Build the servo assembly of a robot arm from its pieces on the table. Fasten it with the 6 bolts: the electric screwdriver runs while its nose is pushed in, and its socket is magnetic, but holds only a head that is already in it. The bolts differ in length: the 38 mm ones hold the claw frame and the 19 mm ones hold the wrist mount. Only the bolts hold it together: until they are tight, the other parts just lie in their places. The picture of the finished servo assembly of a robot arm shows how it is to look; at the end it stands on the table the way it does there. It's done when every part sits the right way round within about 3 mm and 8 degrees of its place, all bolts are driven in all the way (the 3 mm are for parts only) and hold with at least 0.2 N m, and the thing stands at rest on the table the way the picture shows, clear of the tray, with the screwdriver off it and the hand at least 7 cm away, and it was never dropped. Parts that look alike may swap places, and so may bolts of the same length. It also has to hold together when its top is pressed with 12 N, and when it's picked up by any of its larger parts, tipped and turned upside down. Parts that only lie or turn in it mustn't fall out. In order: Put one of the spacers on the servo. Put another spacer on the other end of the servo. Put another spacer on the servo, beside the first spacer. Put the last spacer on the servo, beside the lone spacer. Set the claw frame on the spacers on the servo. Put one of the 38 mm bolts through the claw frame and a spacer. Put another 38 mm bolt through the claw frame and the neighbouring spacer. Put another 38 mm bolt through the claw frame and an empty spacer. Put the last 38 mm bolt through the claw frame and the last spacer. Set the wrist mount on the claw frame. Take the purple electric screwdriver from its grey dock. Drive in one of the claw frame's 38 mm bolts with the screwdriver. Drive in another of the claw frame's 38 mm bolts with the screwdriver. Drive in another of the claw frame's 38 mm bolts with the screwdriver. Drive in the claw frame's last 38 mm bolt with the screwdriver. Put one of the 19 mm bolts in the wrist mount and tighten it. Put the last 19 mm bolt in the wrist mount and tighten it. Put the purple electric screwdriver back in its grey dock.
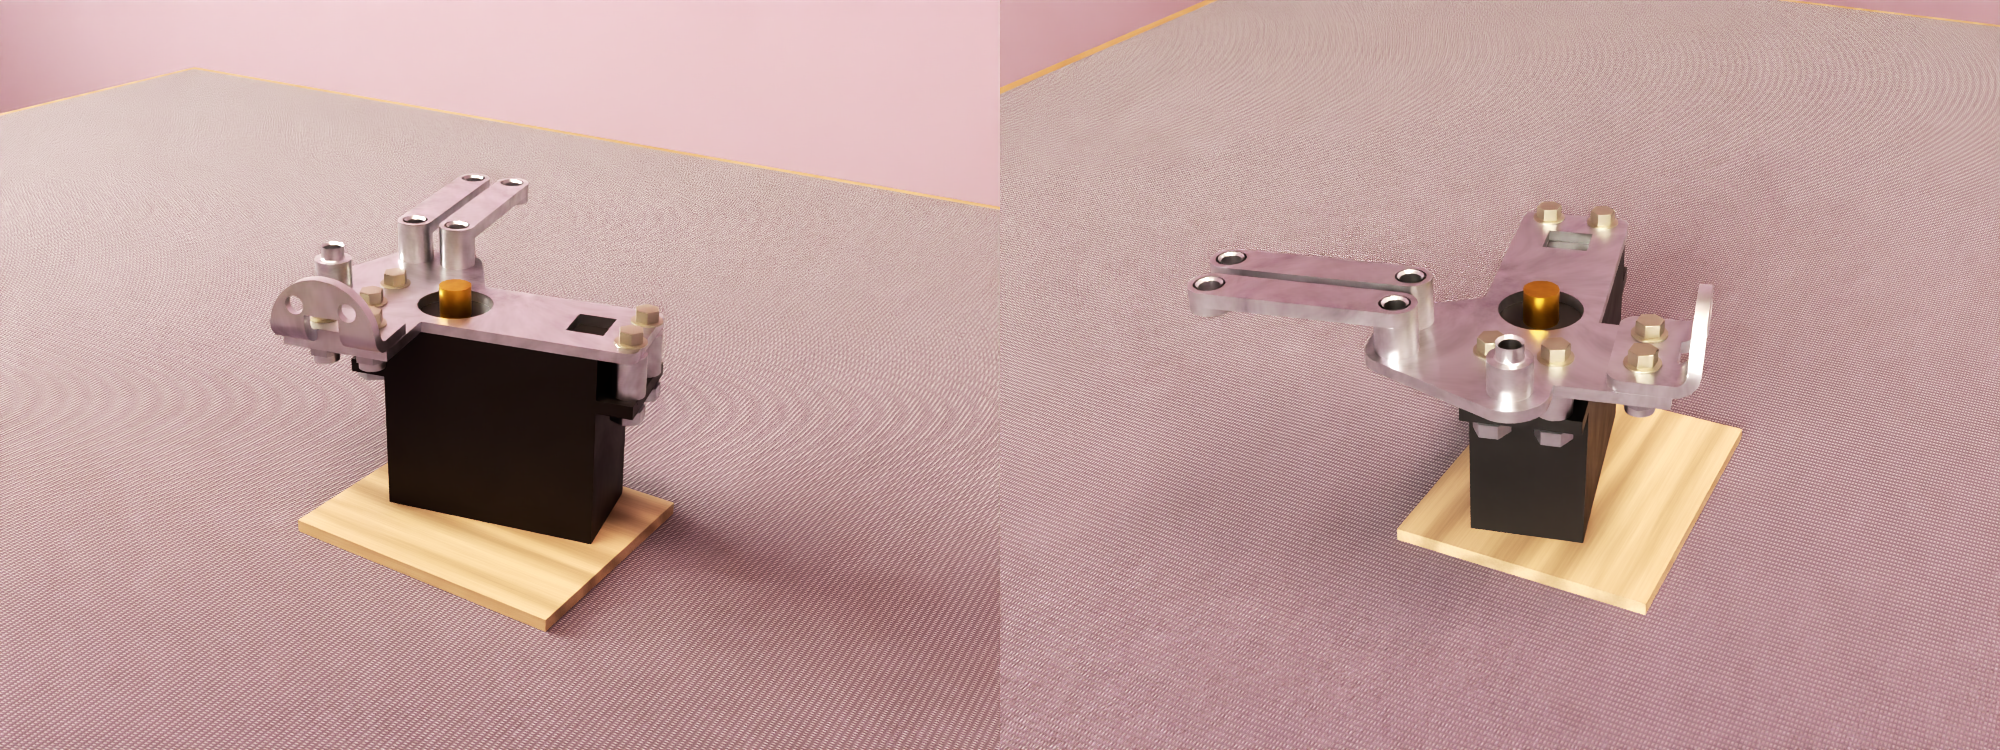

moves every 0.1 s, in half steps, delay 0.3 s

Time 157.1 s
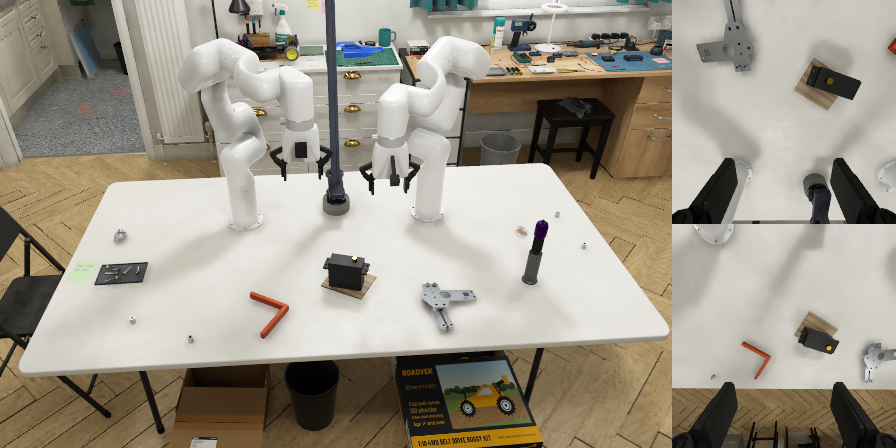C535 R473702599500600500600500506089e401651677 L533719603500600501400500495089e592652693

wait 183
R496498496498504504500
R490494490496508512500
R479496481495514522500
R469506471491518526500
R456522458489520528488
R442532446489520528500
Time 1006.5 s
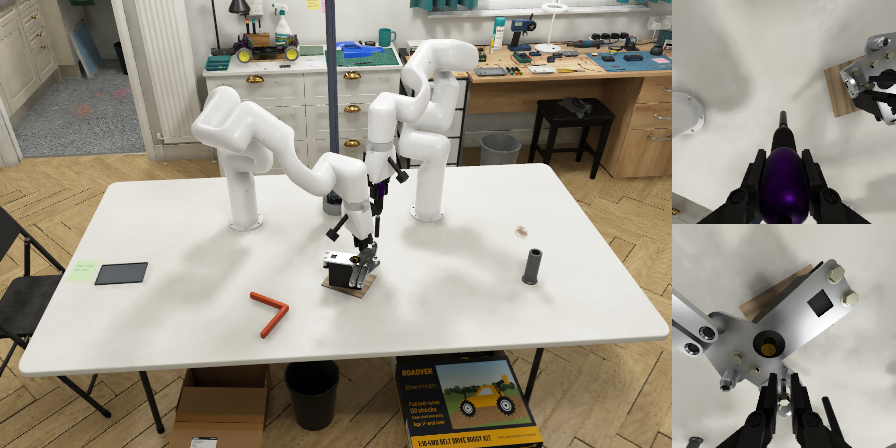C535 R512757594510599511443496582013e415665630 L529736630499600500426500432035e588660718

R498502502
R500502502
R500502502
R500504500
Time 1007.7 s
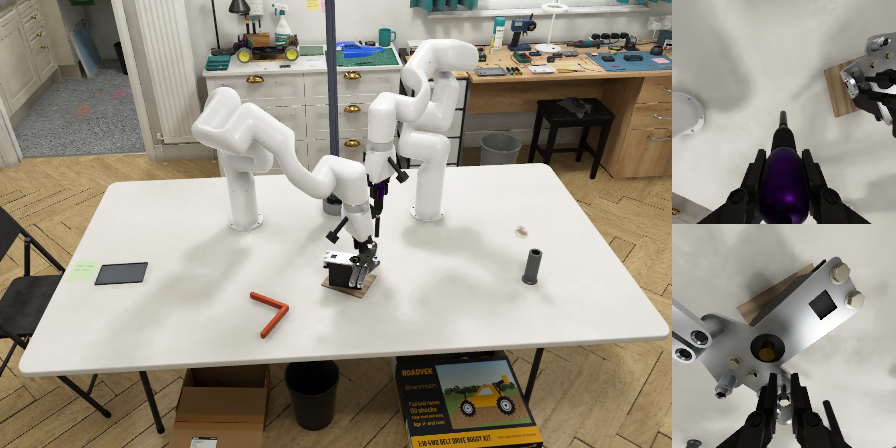C535 R512760594510599511443496582013e415665630 L529736630499600500426500432035e588660718

hold
R500502502
hold
hold
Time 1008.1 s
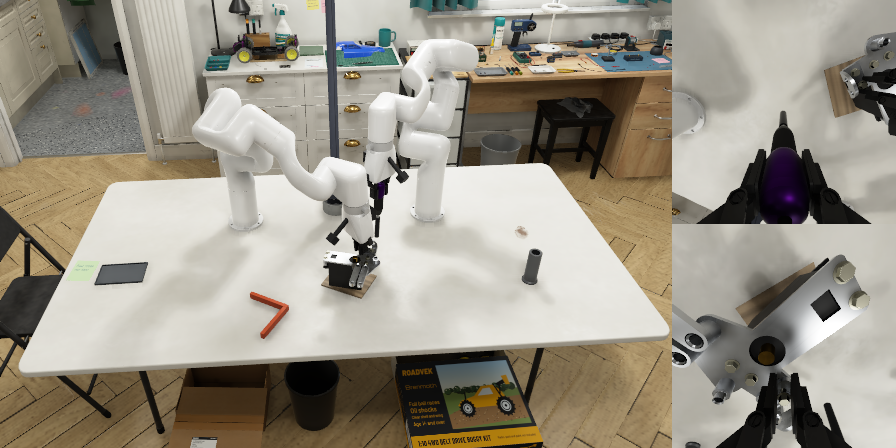C535 R512761594510599511443496582013e416666629 L529736630499600500426500432035e588660718

hold
hold
hold
hold
R500500500
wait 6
R500500500500500500514
R500500500500500500505
hold
hold
hold
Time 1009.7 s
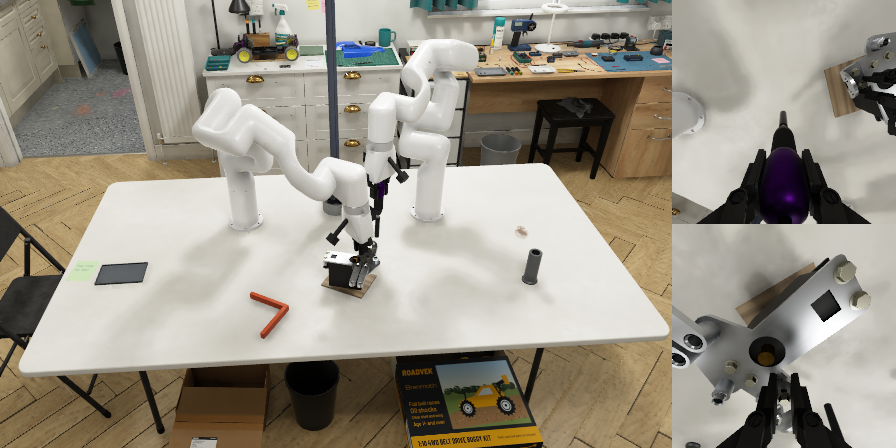C535 R512761594510599511443496582014e416666629 L529736630499600500426500432035e588660718

hold
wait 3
R502492500
R502484500
R502472500
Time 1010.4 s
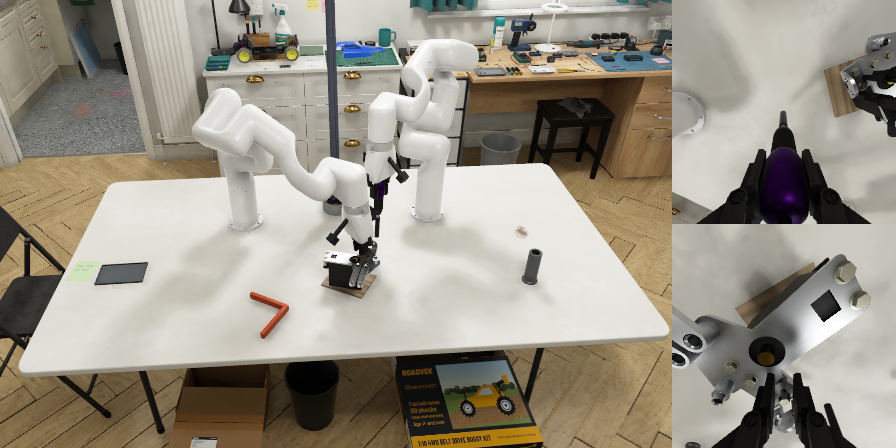C535 R512761594510599511443496582019e416666629 L529736630499600500426500432035e588660718

R498466498e494494508
R500462498
R500466498
R500478500
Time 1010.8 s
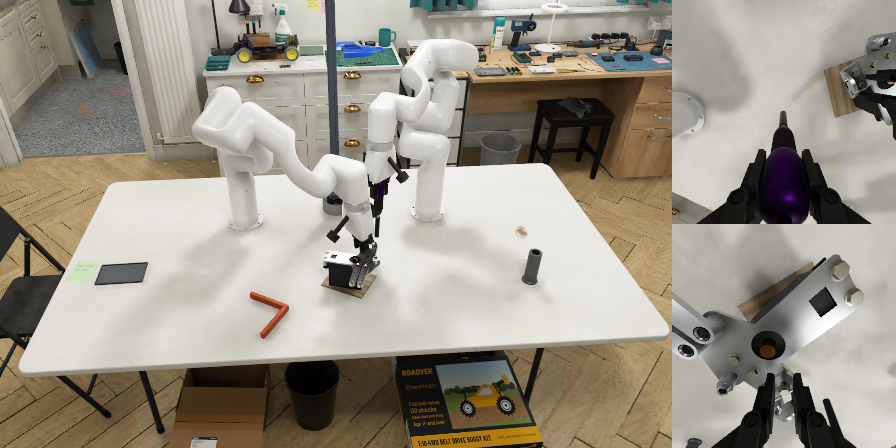C535 R512756594510599511443497582019e415664631 L529736630499600500426500432035e588660718

R498492498
hold
hold
hold
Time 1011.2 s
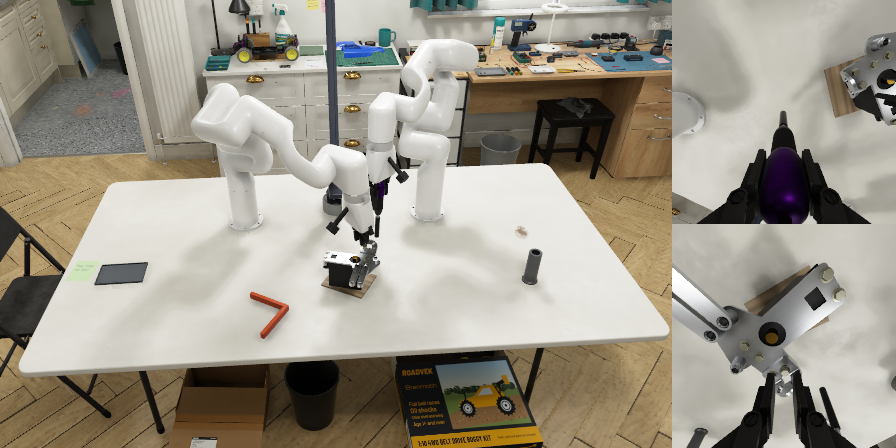C535 R512751594510599511443497582019e414663633 L529736630499600500426500432035e588660718

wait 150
R500500500500500500504
R492488496500502500500 L500482498500502500500
R482472491500504498512 L498462494500506500500
R459462477502506494500e465484525 L495436484498512500500
R433464468502508494516 L495422478500518500500
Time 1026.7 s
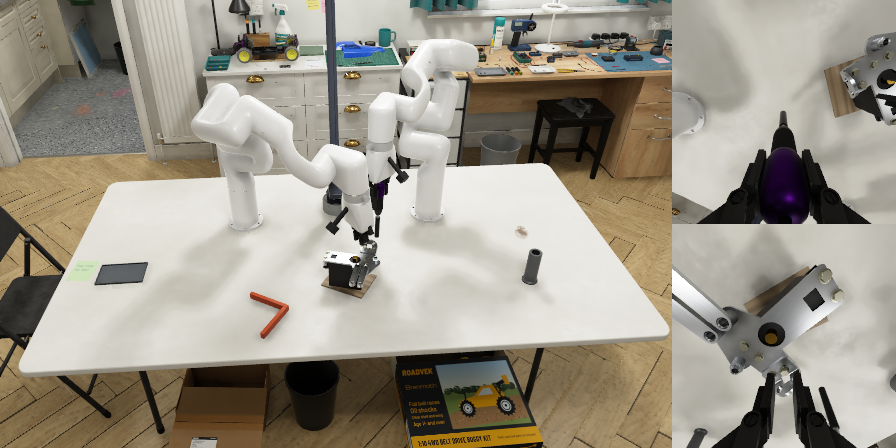C535 R512750593510599511443496582022e414663633 L529735630499600501426500433035e588660718

R421470461502510494500e447486532 L491410466500524500500e485484471
R425474469504506494526 L486412454500528500500
R419482463504506496500 L480422437500530500500
R418486459502506496521 L475436425500532500500
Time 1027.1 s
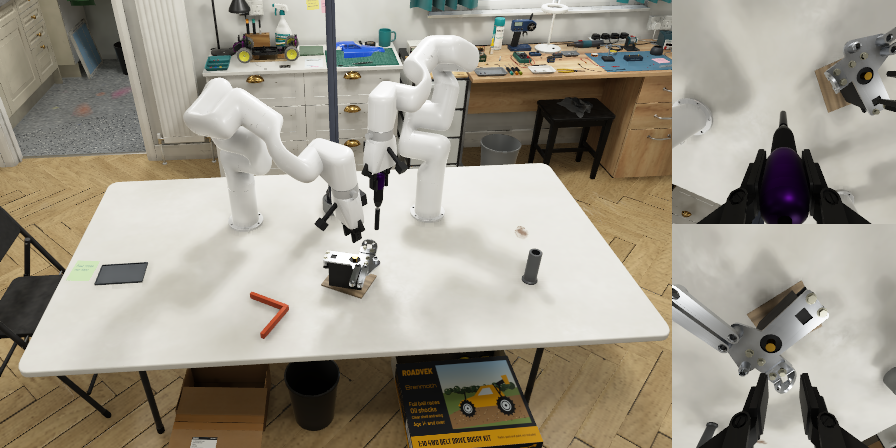C535 R501743588514598510448498585041e405659640 L528721626499600500420499440035e587658715

R414492459504508496500e448508512 L473462419498534498500
R406496457504508494512 L471482417496536500500
R410504457504508494500 L473514429498536500500
R416516459504508494500 L478534437498536500500
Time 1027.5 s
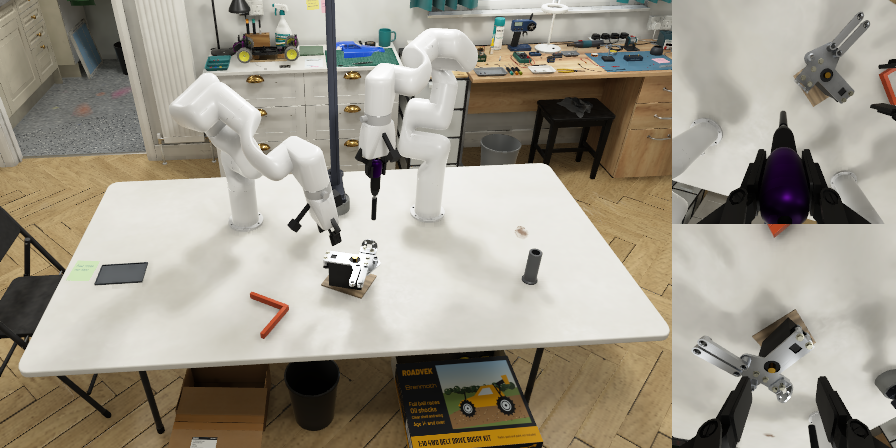C535 R485740581518598511451499587073e395659645 L523706613499600500408499461035e582652700

R433528466504508494500 L484550457498530500500
R453534478504508496500 L487548476498522500500
R478526491502504498500e484510495 L492534490498514500500
hold
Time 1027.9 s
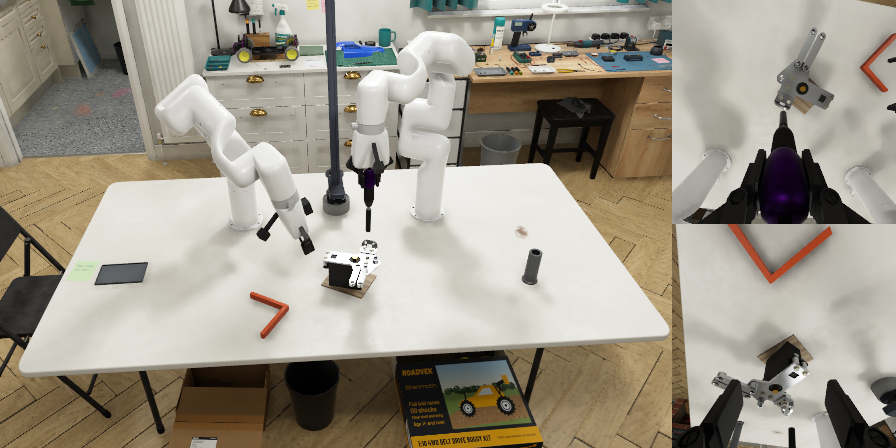C535 R466742571524596512457499590081e386662646 L518711598499600499401499486035e577651687

L500500500
hold
hold
hold
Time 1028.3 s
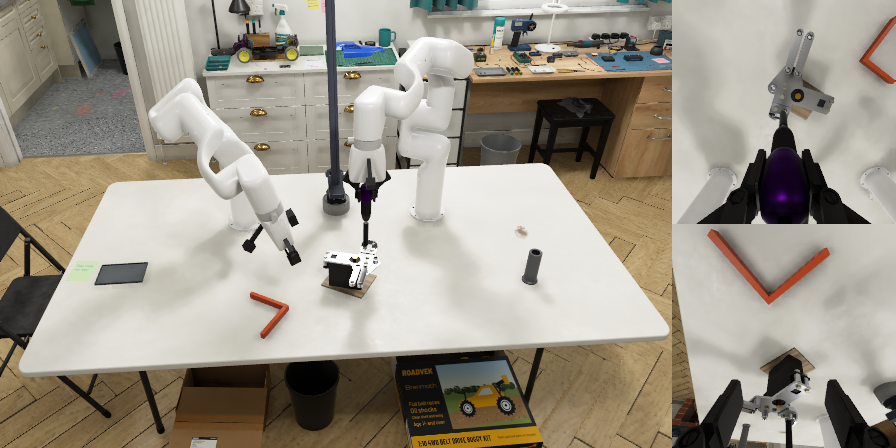C535 R462746570527596513460499591081e384663645 L516716595499600498400499495035e577650686

R500500500
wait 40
L498498500
L496502498
L496504498
L498506498
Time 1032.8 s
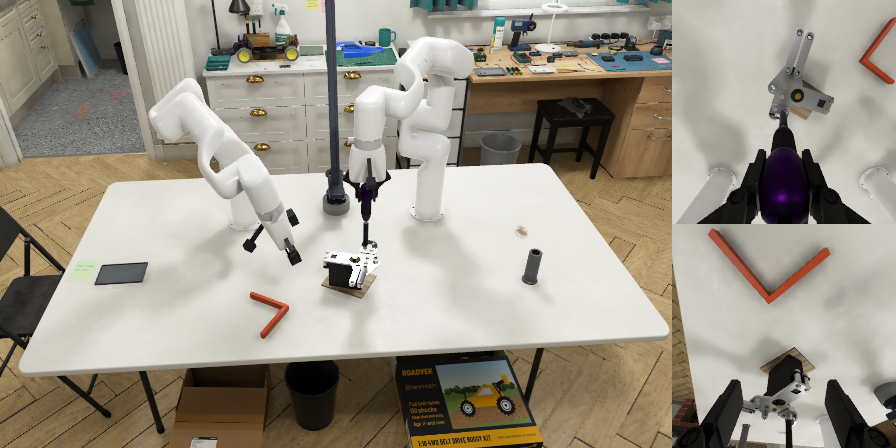C535 R462746570526596513460499591081e384663645 L516717595499600498400499495035e577650686

L500504500
L500506500
L500506500
L500506500
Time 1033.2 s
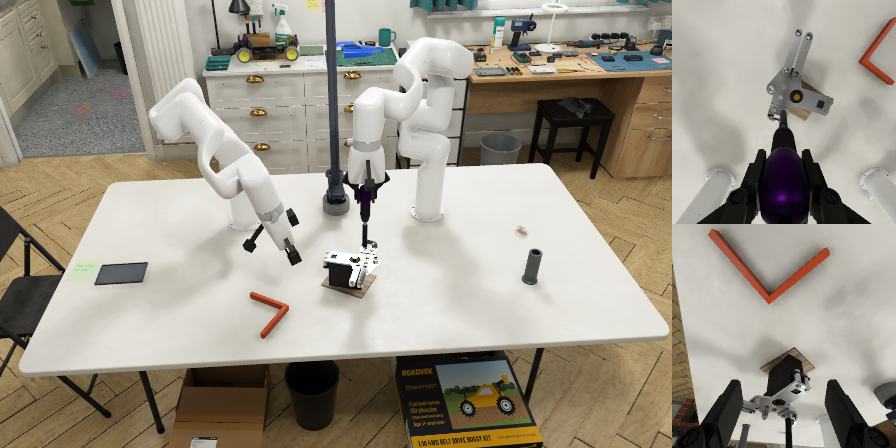C535 R462746570526596513460499591081e384663645 L516718595499600498400499495035e576650686

L500510502
L502512502
L502514502
L502514502
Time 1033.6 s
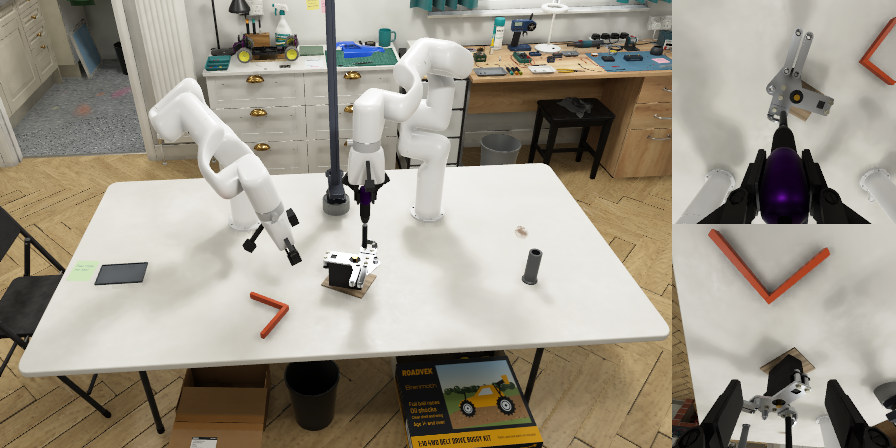C535 R462746570526596513460499591081e384663645 L516719595499600498400499495035e576650685

L500516502502500500500
L500512500
hold
L502510502
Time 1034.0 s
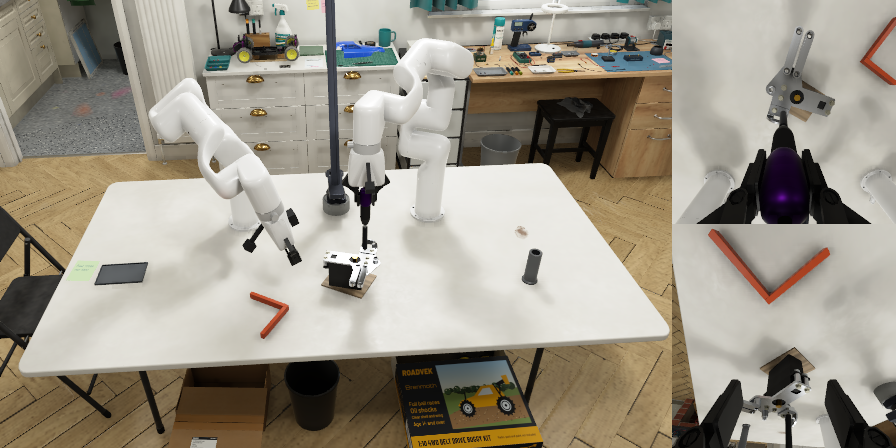C535 R462746570526596513460499591081e384663645 L516720595499600498400499495035e576650686

hold
L500510502
L500510502
L500512504
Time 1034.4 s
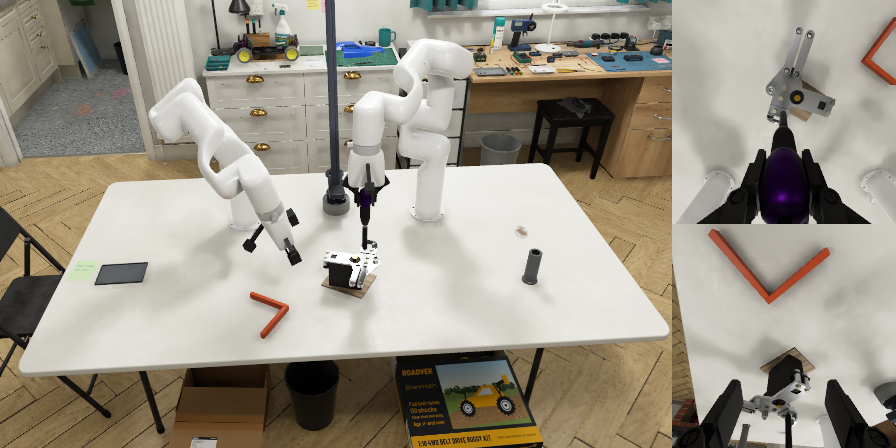C535 R462746570526596513460499591081e384663645 L516720595499600498400499495035e576650685

hold
hold
hold
L502512502
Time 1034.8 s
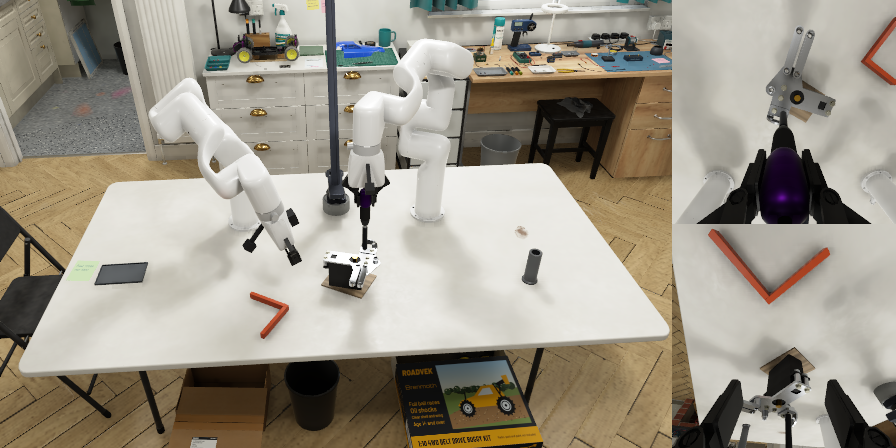C535 R462746570526596513460499591081e384663645 L516721595499600498400499495035e576650685

hold
hold
hold
L500510502
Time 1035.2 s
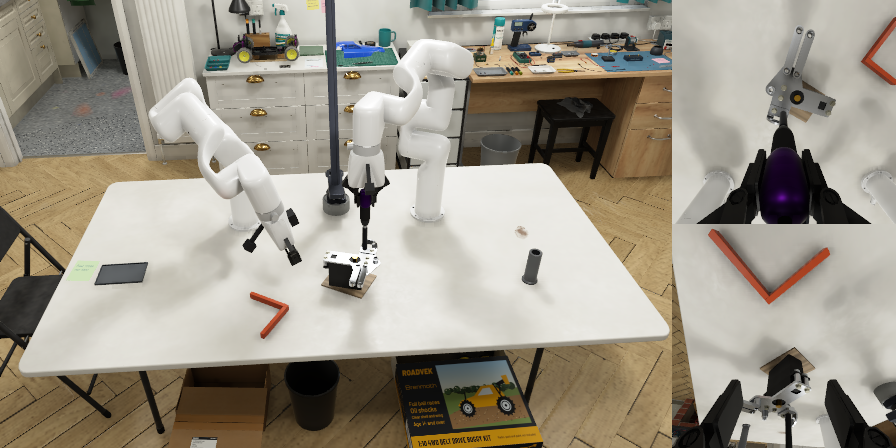C535 R462746570526596513460499591081e384663645 L516721595499600498400499495035e576650685

hold
L500512502
hold
L502510500
